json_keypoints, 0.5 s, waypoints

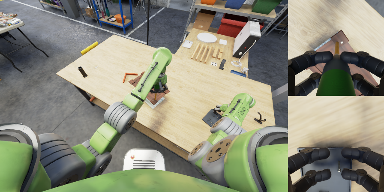R 423 -606 21, 7 -9 -99, -76 -65 0, 15, tips 18 -16 131, 18 16 131, -18 16 131, -18 -15 131. L 491 -81 253, 1 -2 -100, -8 100 -2, 9, tips 19 13 129, 18 -12 131, -18 -9 129, -18 11 129. Base. Camera 104 -2 782, 54 1 -84, 1 -100 0
{"right": {"points": [414.9, -595.1, 140.5, 436.6, -594.1, 21.1, 409.7, -616.9, 21.3], "thumb": [18.4, -15.7, 130.6], "index": [18.4, 15.5, 130.8], "middle": [-18.4, 15.5, 130.7], "ring": [-18.4, -15.5, 130.6]}, "left": {"points": [490.0, -78.9, 373.2, 490.3, -66.8, 252.9, 492.7, -95.3, 253.5], "thumb": [19.0, 12.6, 129.4], "index": [18.4, -12.1, 130.5], "middle": [-18.4, -8.5, 129.4], "ring": [-18.4, 11.0, 129.4]}, "base": [0.0, 0.0, 0.000]}

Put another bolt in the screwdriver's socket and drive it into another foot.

{"right": {"points": [414.8, -595.1, 140.6, 436.5, -594.1, 21.3, 409.6, -616.9, 21.4], "thumb": [18.4, -15.8, 130.6], "index": [18.4, 14.7, 130.6], "middle": [-18.4, 14.8, 130.7], "ring": [-18.4, -14.7, 130.5]}, "left": {"points": [492.7, -80.8, 373.5, 492.7, -73.0, 253.3, 494.3, -92.9, 253.7], "thumb": [18.0, -0.3, 118.5], "index": [18.4, 12.9, 108.5], "middle": [-18.4, 10.7, 115.3], "ring": [-18.4, -11.5, 112.4]}, "base": [0.1, -0.1, 0.000]}
